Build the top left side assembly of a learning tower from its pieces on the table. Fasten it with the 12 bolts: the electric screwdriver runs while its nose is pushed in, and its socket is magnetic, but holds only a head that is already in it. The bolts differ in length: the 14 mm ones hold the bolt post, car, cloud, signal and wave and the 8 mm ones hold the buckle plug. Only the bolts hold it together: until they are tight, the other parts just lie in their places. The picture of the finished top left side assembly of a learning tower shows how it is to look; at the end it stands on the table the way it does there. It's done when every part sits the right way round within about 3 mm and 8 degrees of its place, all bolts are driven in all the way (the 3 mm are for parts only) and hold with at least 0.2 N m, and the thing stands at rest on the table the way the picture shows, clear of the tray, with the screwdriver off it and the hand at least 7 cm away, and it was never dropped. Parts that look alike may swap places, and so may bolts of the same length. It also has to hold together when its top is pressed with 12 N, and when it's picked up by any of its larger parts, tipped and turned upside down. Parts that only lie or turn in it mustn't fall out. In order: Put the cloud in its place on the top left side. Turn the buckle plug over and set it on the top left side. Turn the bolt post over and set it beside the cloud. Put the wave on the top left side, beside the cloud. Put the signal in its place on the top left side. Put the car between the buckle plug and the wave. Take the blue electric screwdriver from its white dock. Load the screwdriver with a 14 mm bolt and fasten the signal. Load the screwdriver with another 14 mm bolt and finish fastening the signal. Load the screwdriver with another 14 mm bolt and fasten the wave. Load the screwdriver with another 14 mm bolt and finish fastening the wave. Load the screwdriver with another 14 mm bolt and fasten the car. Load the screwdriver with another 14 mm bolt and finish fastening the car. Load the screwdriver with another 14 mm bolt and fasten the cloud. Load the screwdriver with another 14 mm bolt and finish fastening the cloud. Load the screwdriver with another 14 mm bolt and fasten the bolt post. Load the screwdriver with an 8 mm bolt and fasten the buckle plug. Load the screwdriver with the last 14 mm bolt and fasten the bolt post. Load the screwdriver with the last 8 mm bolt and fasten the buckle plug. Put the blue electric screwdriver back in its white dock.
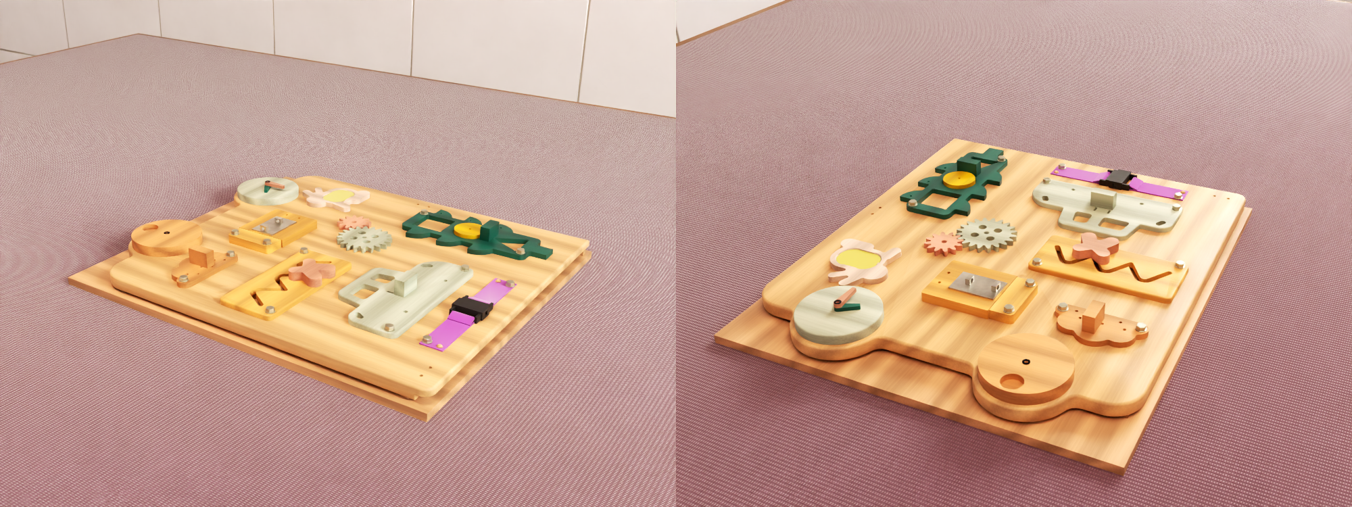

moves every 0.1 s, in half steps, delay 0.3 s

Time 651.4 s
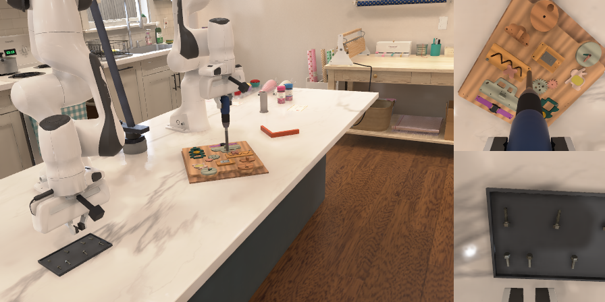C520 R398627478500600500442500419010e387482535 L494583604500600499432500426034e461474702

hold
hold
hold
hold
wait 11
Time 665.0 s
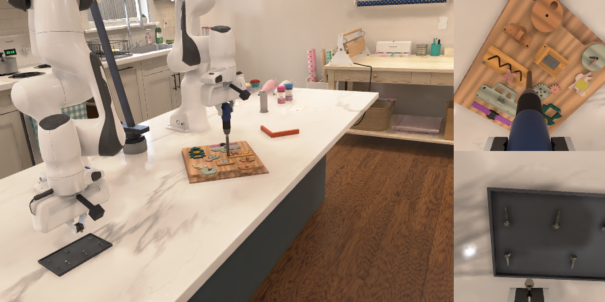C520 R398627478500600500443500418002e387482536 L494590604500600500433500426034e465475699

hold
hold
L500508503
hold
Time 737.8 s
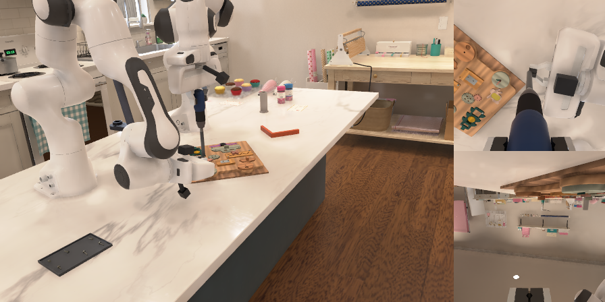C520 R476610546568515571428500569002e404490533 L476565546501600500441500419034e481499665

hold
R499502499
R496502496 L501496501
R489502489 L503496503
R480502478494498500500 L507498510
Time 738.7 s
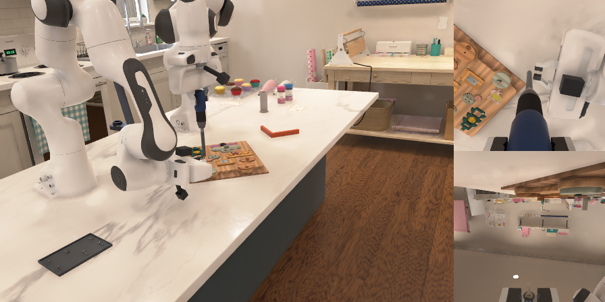C520 R474610543568516571428501569013e403490533 L477565547501600500441500419034e481499666

R441514432449486498500 L530508590501504501500
R441514429446484498500 L528510597501504501500
R442514430446480501500 L528512600
R442514430448478502500 L528510600503502500500
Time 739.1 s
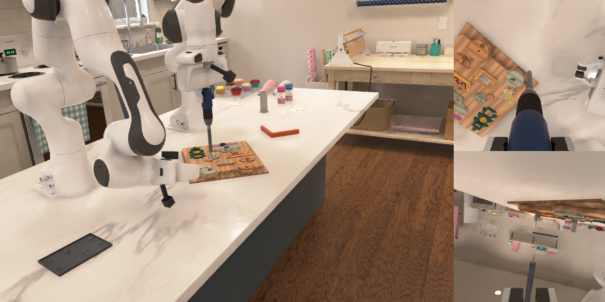C520 R464612532565532569424519563010e397486534 L482566558501600499440500420034e482491677

R442514430449476504500 L528508600503504500500
R440514430451474505500 L528510600501504499500
R440514430451472505500 L527512601501504499500
R441514429452470506500 L530510601
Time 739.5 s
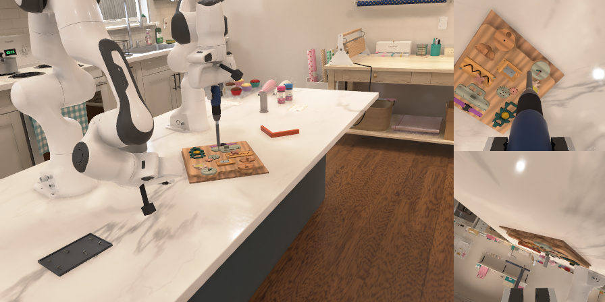C520 R451615517557557560418540540010e391482537 L488569579500600499438499421034e474479692

R442516427455468509500 L533508601503502500500
R442514427456466511500 L531510600501504499500
R441514429458464512500 L528510597501504499500
R441514429458462515500 L526510597
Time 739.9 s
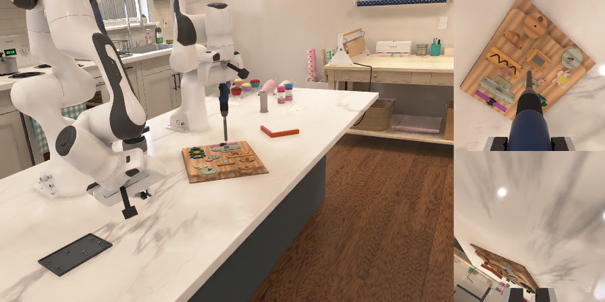C520 R438618502544577546412546507010e388481538 L494572601500600499436499423034e455474704

R440514427459462516500 L523512592503502500500
R440512427462462516500 L520518577503504500500
R440512427465462519500 L516526558
R445516433468462519500 L509530534
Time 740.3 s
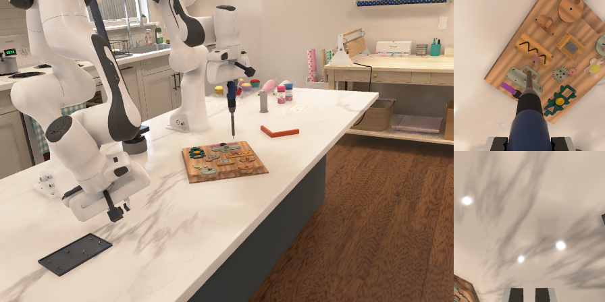C520 R425621486527592530411535470010e387481537 L501574622501600498434499425034e440474713

R454516441472466517500 L503530517
R465518455480476514500 L501522504
R477516469486484512500 L500512500
R487516485
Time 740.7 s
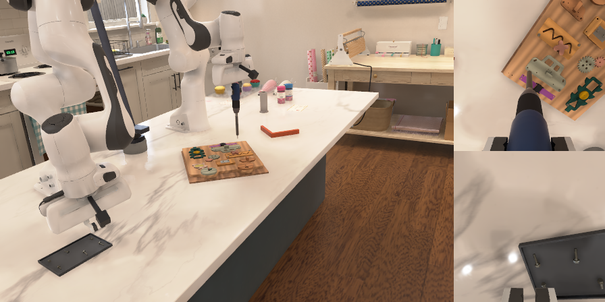C520 R412624471509599510422513439010e388483534 L504580635500600499432500426034e436474717

R494512494496498501500
L500500500
hold
hold
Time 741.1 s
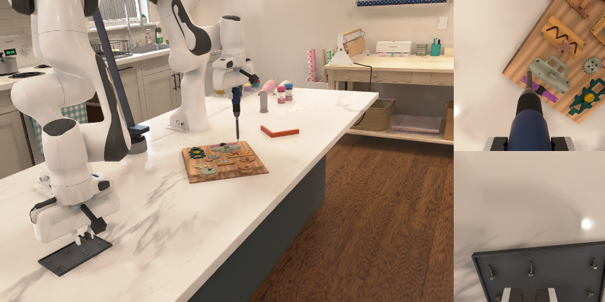C520 R407627464500600501430501428010e391486531 L504583636501600500432500426034e438474715

hold
hold
hold
hold
hold
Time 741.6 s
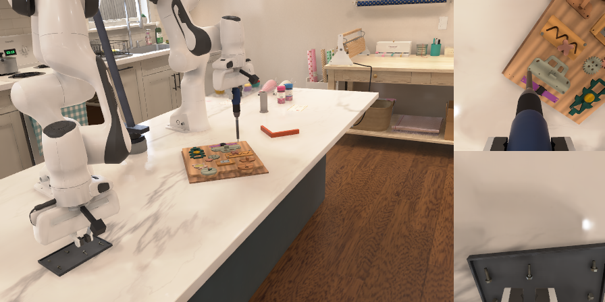C520 R407628464500600500430500428010e392486530 L504583636501600500432500426034e438474715

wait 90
R500504500 L500500500
R500512500 L500504500
R500520500500498500500 L500508500
R500528500 L500510500
R500530500 L500508500
R499524501 L500506500
R500514500 L500504500
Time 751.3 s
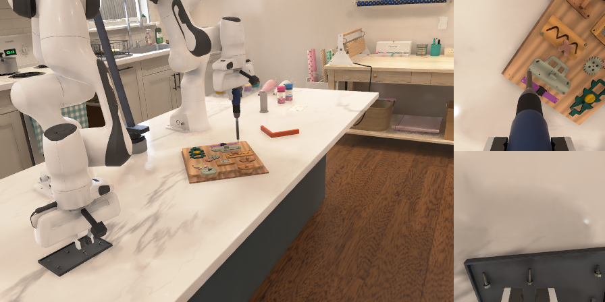C520 R407630464500600500431500428010e393487528 L504584636501600500432500426034e439474715

R500510500 L501504499
R500506500 L501504499
R500504500
L500500500
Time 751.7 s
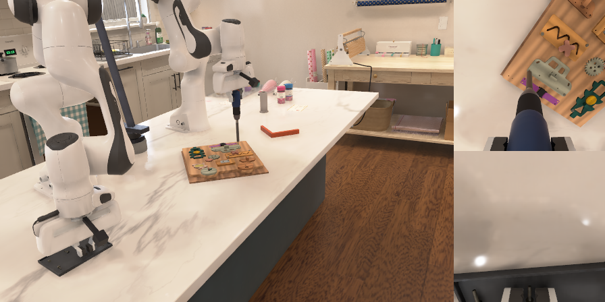C520 R406635464500600500431500428010e395490525 L504586635501600500432500426034e440474714

hold
hold
hold
hold
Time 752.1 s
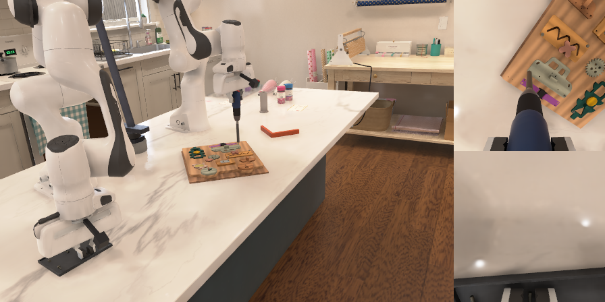C520 R407636464500600500431500428010e395491524 L504587635501600500432500426034e441473714

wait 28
R500500500500500500490
L500500500
L500502500
L500506500
L500508500
L500510500
L500508500
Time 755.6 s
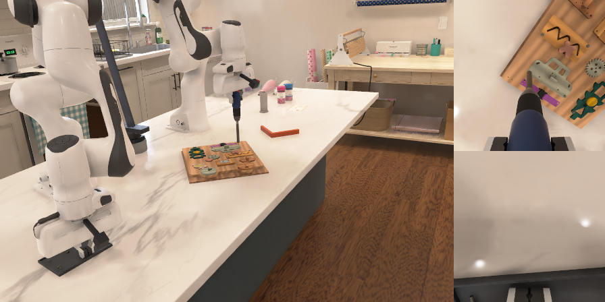C520 R407636464500600500431500428002e395491524 L504587635501600500432500426034e441473713

R500498500 L499510501
R500496500 L499510501
R500488500
R500480500e502488518
